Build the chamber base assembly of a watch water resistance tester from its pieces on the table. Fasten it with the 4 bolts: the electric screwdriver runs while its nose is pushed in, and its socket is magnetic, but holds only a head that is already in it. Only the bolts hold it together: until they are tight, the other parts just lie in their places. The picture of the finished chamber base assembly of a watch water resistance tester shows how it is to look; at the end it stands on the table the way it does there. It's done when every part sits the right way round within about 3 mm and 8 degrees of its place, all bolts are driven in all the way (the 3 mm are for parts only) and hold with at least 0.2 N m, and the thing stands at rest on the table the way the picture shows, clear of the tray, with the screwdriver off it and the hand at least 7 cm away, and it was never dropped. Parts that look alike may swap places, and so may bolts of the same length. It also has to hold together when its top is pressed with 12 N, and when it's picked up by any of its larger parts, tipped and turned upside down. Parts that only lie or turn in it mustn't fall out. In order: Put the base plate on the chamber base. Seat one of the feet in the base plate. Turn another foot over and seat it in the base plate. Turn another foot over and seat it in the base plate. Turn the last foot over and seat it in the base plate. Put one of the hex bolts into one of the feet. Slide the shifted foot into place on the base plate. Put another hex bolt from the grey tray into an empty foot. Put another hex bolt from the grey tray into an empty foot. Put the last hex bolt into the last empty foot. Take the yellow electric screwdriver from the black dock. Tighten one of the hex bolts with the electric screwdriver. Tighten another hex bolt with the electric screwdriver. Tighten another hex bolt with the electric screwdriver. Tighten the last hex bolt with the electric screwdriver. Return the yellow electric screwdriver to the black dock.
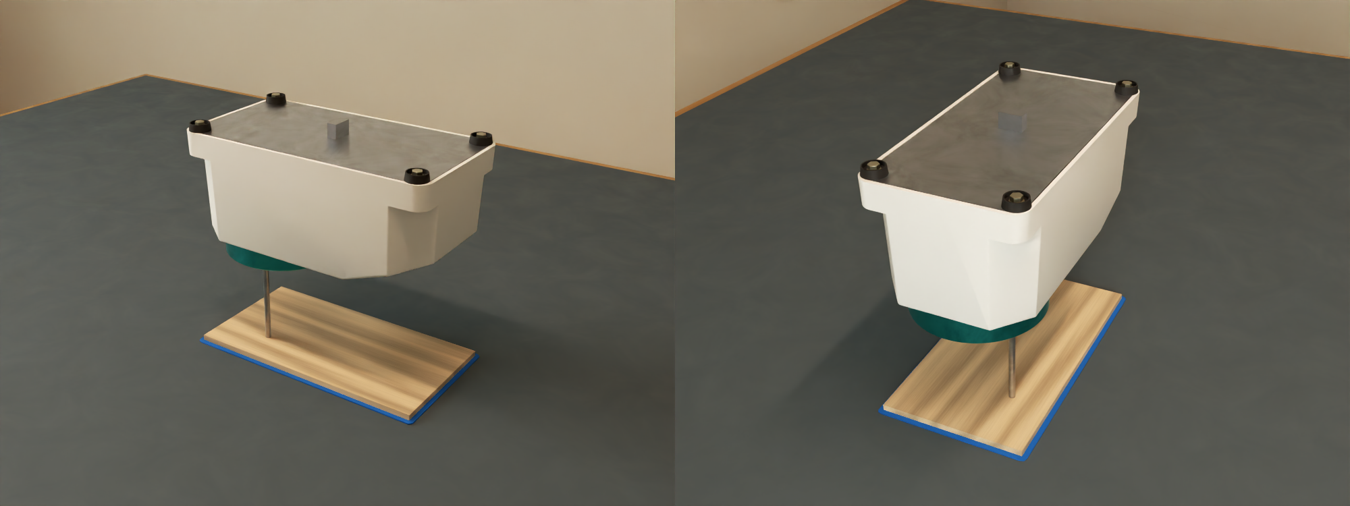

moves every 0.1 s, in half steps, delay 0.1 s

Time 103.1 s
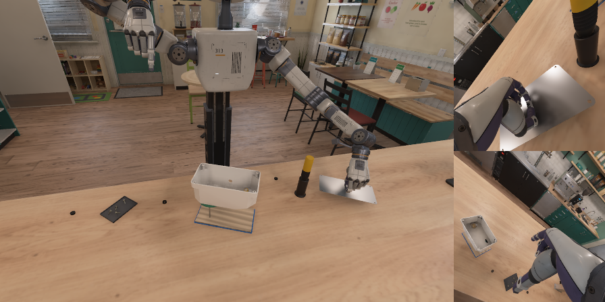C533 R447533424500600500524500403072t515488623i515605624m506544574r490540566l478539559e380494505 L631657428500600500533500594006t518468607i519440608m507455563r490457556l478458551e617594526

L500472502
L500458502
L500444500500498500500
L498430500
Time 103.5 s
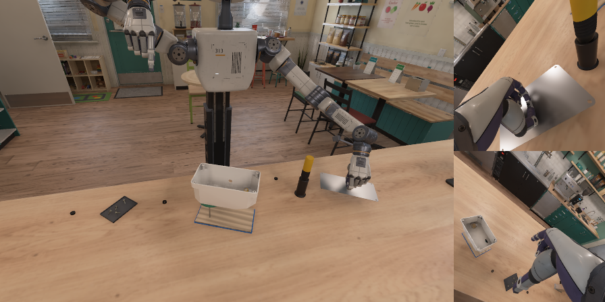C533 R447533424500600500524500403072t515488623i515605624m506544574r490540566l478539559e380494505 L631651428500600500533500594006t518468607i519440608m507455563r490457556l478458551e619592528

L498420500
L500414500500498500500
L500412500
L500412502500498502500
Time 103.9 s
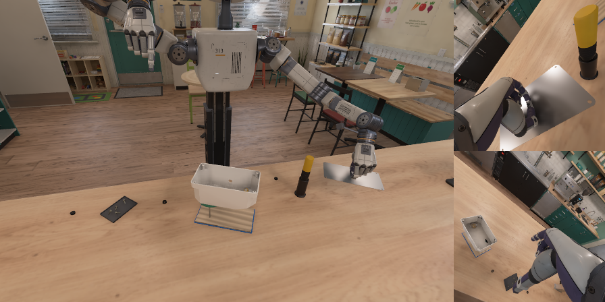C533 R447533424500600500524500403072t515488623i515605624m506544574r490540566l478539559e380494505 L631634428501600500531500595006t518468607i519440608m507455563r490457556l478458551e623587530

L498416500e523468503
L492420499
L484428499500498500500
L473438494
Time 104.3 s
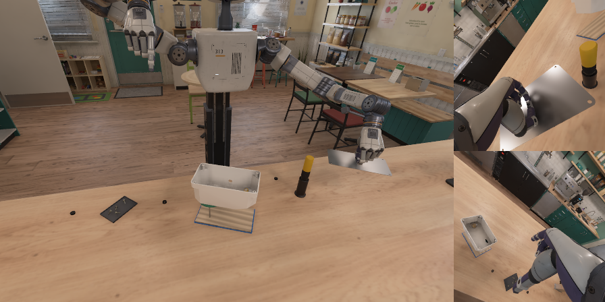C533 R447533424500600500524500403072t515488623i515605624m506544574r490540566l478539559e380495505 L631620428500600500531500595006t518468607i519440608m507455563r490457556l478458551e627582530

L458458490
L443472485
L430484483500498500500
L424492482
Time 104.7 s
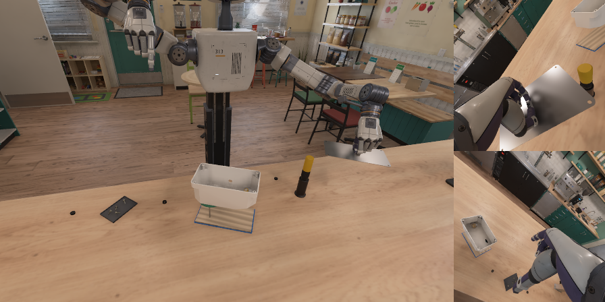C533 R447533424500600500524500403072t515488623i515605624m506544574r490540566l478539559e380494505 L622610426500600500530500595006t518468607i519440608m507455563r490457556l478458551e627580528

L418496481
L418498481
L418496481500498500500
L418498481
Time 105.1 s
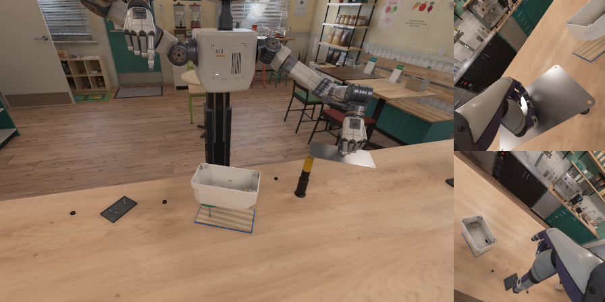C533 R447533424500600500524500403072t515488623i515605624m506544574r490540566l478539559e380494505 L604610422500600500528500596006t518468607i519440608m507455563r490457556l478458551e622584522

L418498481
L418496479498498500500
L420496478
L420496480
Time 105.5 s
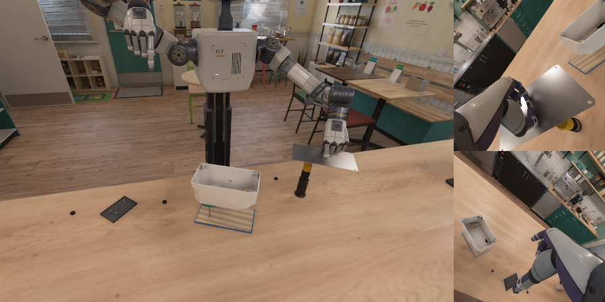C533 R447533424500600500524500403072t515488623i515605624m506544574r490540566l478539559e380494505 L589610418500600500527500596006t518468607i519440608m507455563r490457556l478458551e618586516

L416498483500498502500
L416498483
L418496481
L420496480
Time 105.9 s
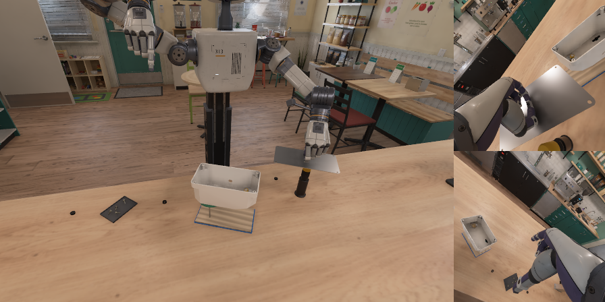C533 R447533424500600500524500403072t515488623i515605624m506544574r490540566l478539559e380494505 L571610414499600499526501597006t518468607i519440608m507455563r490457556l478458551e610588508

L418498481500498500500
L418500483
L418498483498498500500
L416496483
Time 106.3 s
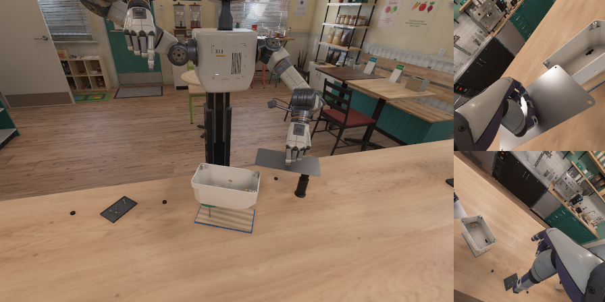C533 R447533424500600500524500403072t515488623i515605624m506544574r490540566l478539559e380494505 L552610409499600500525501597006t518468607i519440608m507455563r490457556l478458551e598590498

L416496483500498500500
L418496483
L420496480498498500500
L420498480e446488468
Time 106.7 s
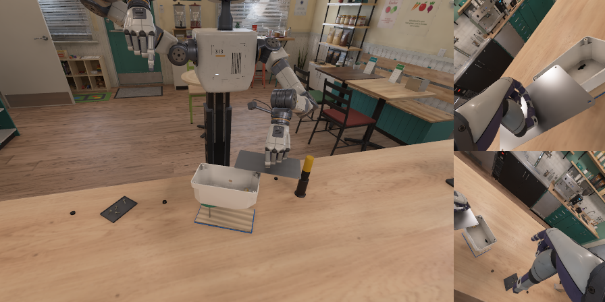C533 R447533424500600500524500403072t515488623i515605624m506544574r490540566l478539559e380494505 L535610405499600499524501597006t518468607i519440608m507455563r490457556l478458551e586589491

L422500482
L424500482500498500500
L430504483
L441508487
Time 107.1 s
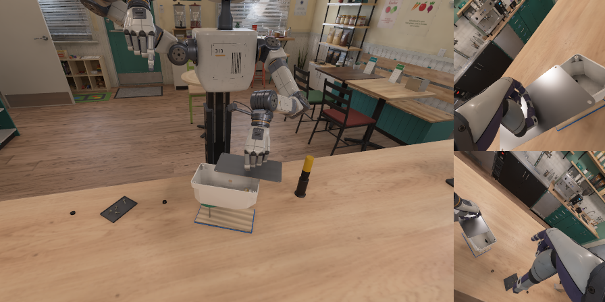C533 R447533424500600500524500403072t515488623i515605624m506544574r490540566l478539559e380494505 L520610401499600499523501597006t518468607i519440608m507455563r490457556l478458551e577588486

L458514490
L473520494
L486520498498498500500
L494518501
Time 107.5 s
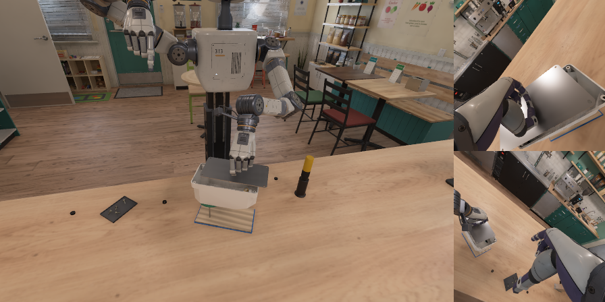C533 R447533424500600500524500403072t515488623i515605624m506544574r490540566l478539559e380494505 L510614399500600499522501597006t518468607i519440608m507455563r490457556l478458551e568588484

L498514500
L500510500
hold
hold
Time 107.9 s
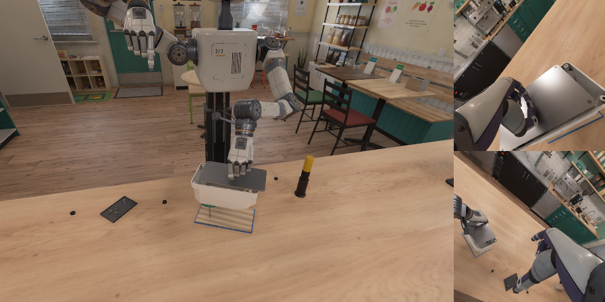C533 R447533424500600500524500403072t515488623i515605624m506544574r490540566l478539559e380494505 L510617398499600498522502598006t518468607i519440608m507455563r490457556l478458551e568589485

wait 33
Lt500495497
hold
hold
Li501507496
hold
hold
hold
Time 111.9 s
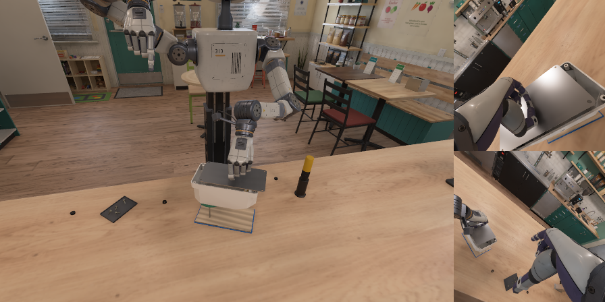C533 R447533424500600500524500403072t515488623i515605624m506544574r490540566l478539559e380494505 L510617398500600498522502598006t518468607i519440608m507455563r490457556l478458551e568589485

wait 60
L496498503
L491500506502502500500
L485500506504502497500
L481500509504502497500e495488493
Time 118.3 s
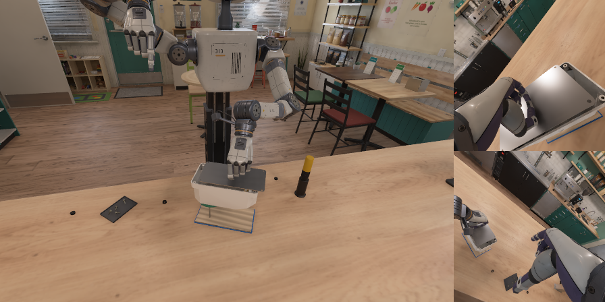C533 R447533424500600500524500403072t515488623i515605624m506544574r490540566l478539559e380494505 L509618399500600499522501598006t518468607i518440608m507455563r490457556l478458551e568589485

L477500510
L479500509504502499500e499486492
L483502509
L493504505
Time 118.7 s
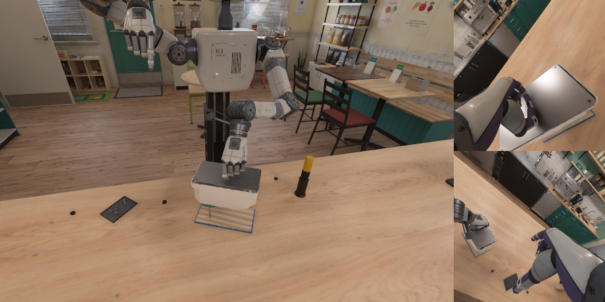C533 R447533424500600500524500403072t515488623i515605624m506544574r490540566l478539559e380494505 L505619401501600502523498597006t518468607i518440608m507455563r490457556l478458551e566587483

L496508503
L500506500
L502502500
L504500499
